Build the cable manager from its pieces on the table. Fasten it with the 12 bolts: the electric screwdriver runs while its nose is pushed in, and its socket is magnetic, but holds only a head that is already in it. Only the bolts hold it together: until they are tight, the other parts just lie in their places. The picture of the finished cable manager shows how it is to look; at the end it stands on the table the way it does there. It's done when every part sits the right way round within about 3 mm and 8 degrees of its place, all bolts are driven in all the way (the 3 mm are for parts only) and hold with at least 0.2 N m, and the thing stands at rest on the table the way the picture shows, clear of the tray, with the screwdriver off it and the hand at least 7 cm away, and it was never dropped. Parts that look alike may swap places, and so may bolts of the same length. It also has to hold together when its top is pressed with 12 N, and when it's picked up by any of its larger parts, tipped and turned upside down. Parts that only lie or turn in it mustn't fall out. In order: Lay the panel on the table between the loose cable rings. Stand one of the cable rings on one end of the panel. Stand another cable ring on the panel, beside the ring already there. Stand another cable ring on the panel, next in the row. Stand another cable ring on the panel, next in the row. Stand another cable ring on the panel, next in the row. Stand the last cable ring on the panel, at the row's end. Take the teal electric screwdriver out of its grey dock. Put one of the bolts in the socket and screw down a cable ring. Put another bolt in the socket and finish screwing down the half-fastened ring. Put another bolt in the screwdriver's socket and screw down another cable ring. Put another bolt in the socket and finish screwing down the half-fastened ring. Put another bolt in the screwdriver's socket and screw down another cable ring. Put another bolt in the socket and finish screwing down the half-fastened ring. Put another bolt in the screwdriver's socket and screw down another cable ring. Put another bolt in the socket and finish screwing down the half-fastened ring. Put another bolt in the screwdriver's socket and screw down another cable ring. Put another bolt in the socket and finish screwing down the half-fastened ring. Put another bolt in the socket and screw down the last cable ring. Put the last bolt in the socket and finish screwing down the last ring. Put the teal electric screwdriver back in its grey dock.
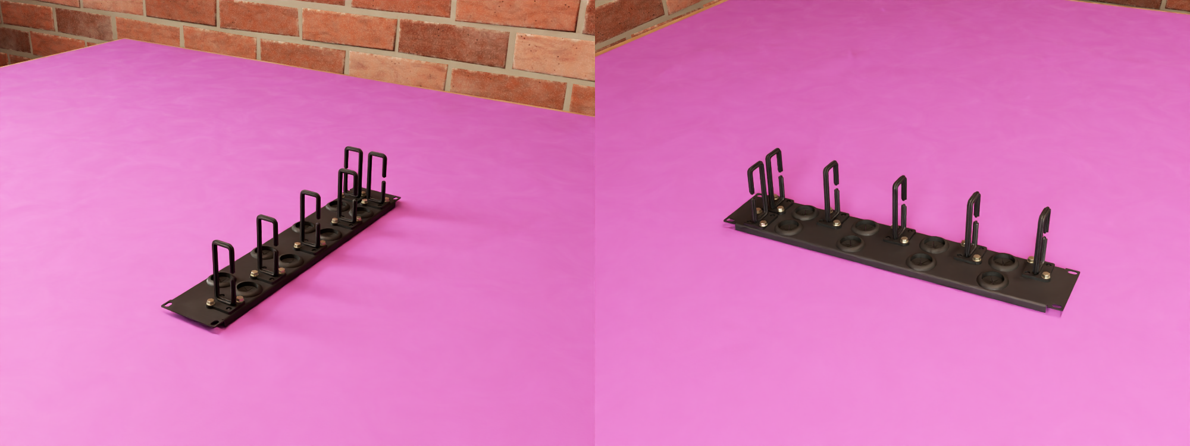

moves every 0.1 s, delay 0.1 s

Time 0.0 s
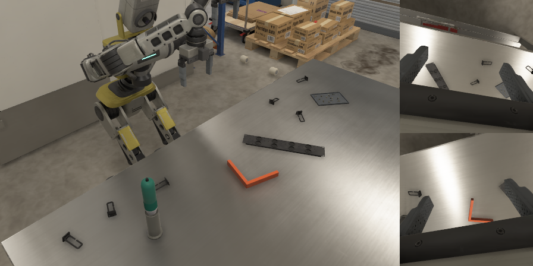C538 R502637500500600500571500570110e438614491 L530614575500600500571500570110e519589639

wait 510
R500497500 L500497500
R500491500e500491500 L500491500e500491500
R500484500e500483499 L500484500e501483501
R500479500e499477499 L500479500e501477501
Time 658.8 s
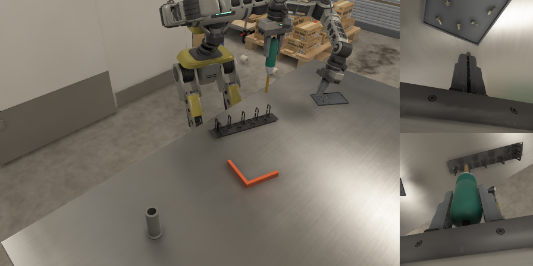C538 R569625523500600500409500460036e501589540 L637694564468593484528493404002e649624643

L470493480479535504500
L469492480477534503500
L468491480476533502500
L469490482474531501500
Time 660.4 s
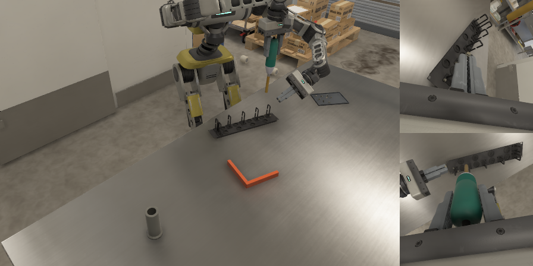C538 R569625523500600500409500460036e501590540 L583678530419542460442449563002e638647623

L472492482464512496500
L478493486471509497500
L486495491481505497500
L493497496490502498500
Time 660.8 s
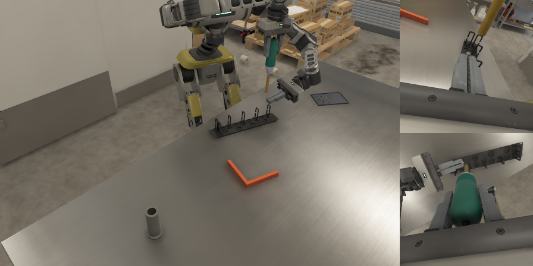C538 R569625523500600500409500460036e501590540 L571675523413526458455492589002e630657617

L498499499
hold
hold
hold
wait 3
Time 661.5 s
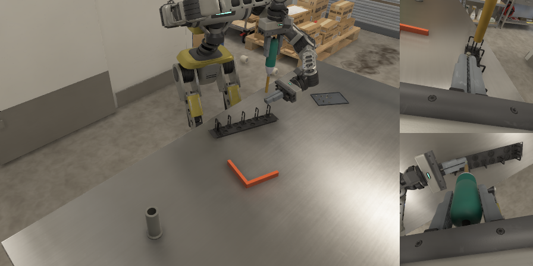C538 R569625523500600500409500460036e501590540 L569674522413524458456500590002e629658616

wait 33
R500500500
R500502499
R500505498
R500507498
R500507498
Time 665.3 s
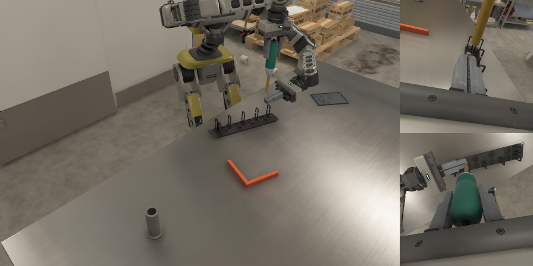C538 R569627523500600500409500460036e501590540 L569674522413524458456500590002e629658616

R501506498
R500505499
R500503500
R500502499
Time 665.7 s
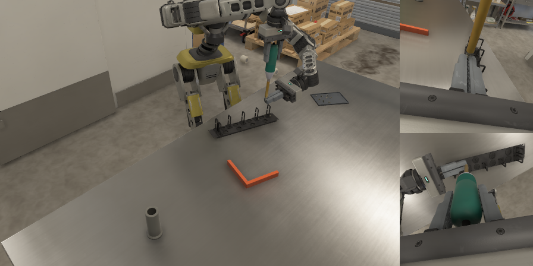C538 R569630522500600500409500460036e501592539 L569674522413524458456500590002e629658616

R500502499
R500503500
R500504500
R500504500 L500498500
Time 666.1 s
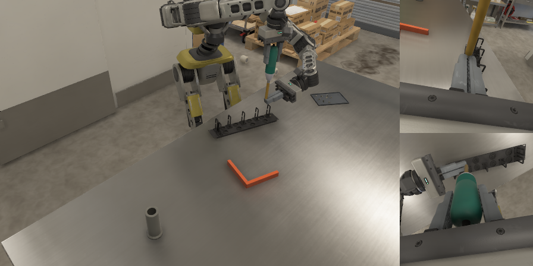C538 R569632522500600500409500460036e501593539 L569674522413524458456500590002e629658616

R500504500 L500497500499500501500
R500504500 L499497500498500503500
L498497500497500505500
R500503500 L498496500496500509500
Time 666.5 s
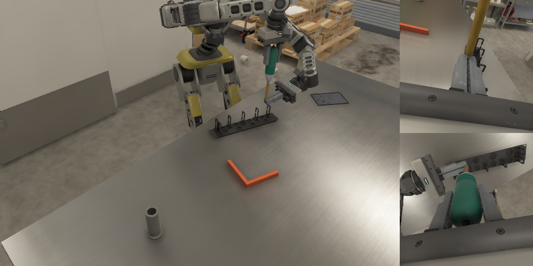C538 R569633522500600500409500460036e500593538 L569675522412522457456500590002e628658617

L499496499494500512500
L499497499493500514500
L499497499493500513500
L499498500496500508500
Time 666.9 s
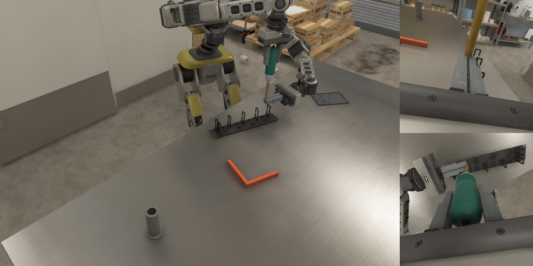C538 R569633522500600500409500460036e500593538 L569674521410504456456500590002e623665617

hold
R500501501
R500500501
R500498501
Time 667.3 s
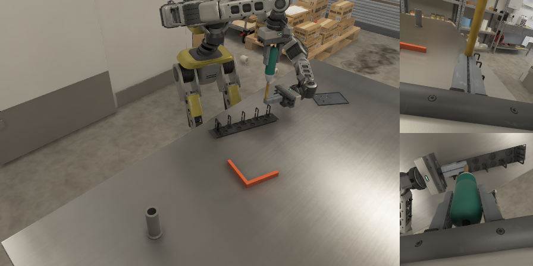C538 R569633522500600500408500460036e500593538 L569674521410499456456500590001e621667617

R500498501
L500499500
hold
L500500500499500501500
R500499500
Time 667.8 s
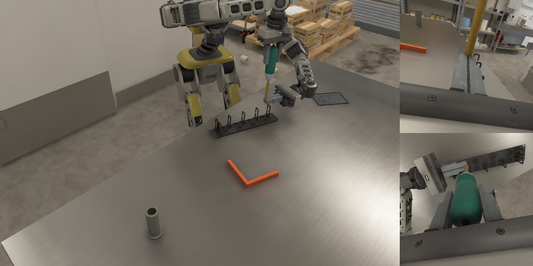C538 R569632522500600500409500460036e500593539 L569674521410499456456500590001e621667617

hold
hold
hold
hold
hold
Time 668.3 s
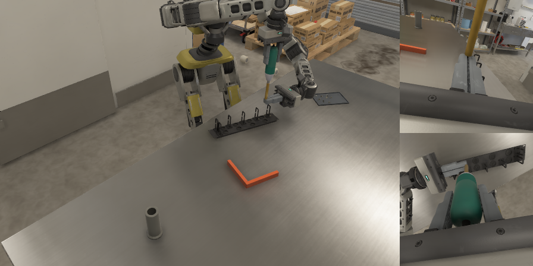C538 R569632522500600500409500460036e500593539 L569674521410498456456500590001e621667617

hold
hold
hold
hold
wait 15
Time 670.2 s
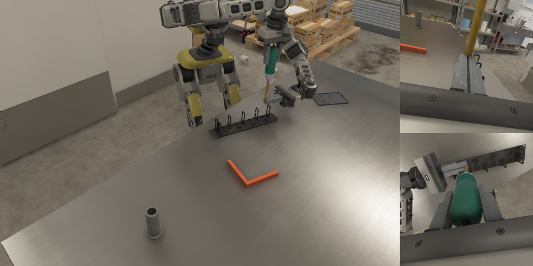C538 R569632522500600500409500460036e500593539 L569674521410498456456500590001e621667617

hold
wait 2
L500500500501500500514
hold
hold
